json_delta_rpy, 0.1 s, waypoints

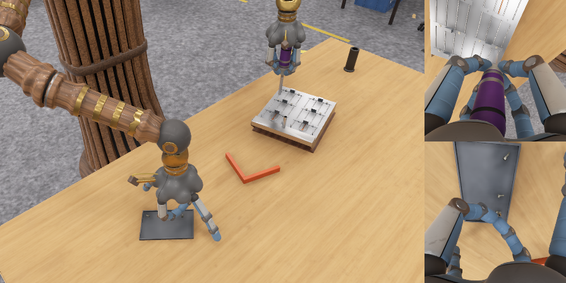R 751 -297 793, 0 -1 -100, -13 99 -1, 0, tips 0 -7 162, 132 0 168, 0 8 162, -132 0 168. L 620 293 951, 6 2 -100, -15 -99 -3, 19, tips 0 20 177, 22 0 178, 1 -19 177, -17 0 178. Base. Camera 1260 -660 1630, -53 51 -68, 69 72 0

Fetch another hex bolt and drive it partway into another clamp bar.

{"right": {"position": {"x": -11.6, "y": 0.4, "z": -1.4}, "rotation": {"roll": -0.1, "pitch": 0.1, "yaw": -10.4}, "thumb": {"thumb_x": 0.0, "thumb_y": 2.0, "thumb_z": -1.6}, "index": {"index_x": 0.1, "index_y": 0.0, "index_z": -0.1}, "middle": {"middle_x": 0.0, "middle_y": -1.8, "middle_z": -1.1}, "ring": {"ring_x": -0.1, "ring_y": 0.0, "ring_z": -0.1}}, "left": {"position": {"x": 0.7, "y": -0.7, "z": 0.2}, "rotation": {"roll": -0.3, "pitch": 0.2, "yaw": 0.0}, "grip": 0.02, "thumb": {"thumb_x": 3.0, "thumb_y": -17.0, "thumb_z": -10.4}, "index": {"index_x": -35.0, "index_y": 2.1, "index_z": -25.0}, "middle": {"middle_x": 3.0, "middle_y": 22.0, "middle_z": -14.0}, "ring": {"ring_x": 18.1, "ring_y": -3.1, "ring_z": -11.0}}, "base": {"forward": 0.0, "left": -0.3, "turn_left": 0.0}}
